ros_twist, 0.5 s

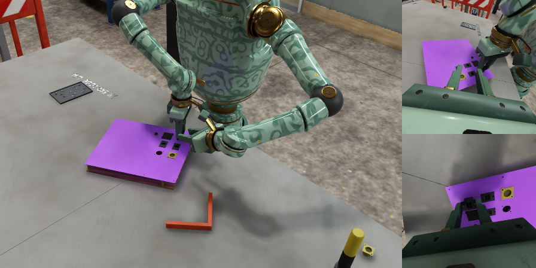R 353 113 64, 0 0 -100, 86 51 0, 32. L 425 219 153, 0 -91 -42, -100 0 0, 32. Base. Camera 1137 946 972, -57 -53 -63, -71 71 4

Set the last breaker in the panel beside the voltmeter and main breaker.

right_twist: {linear: {x: 0.004, y: 0.002, z: -0.007}, angular: {x: 0.01, y: 0.00, z: 0.00}}
right_gripper: {position: 0.000}
left_twist: {linear: {x: 0.000, y: 0.000, z: 0.000}, angular: {x: 0.00, y: 0.00, z: 0.00}}
left_gripper: {position: 0.033}
cmd_vel: {linear: {x: 0.000, y: 0.000}, angular: {z: 0.000}}
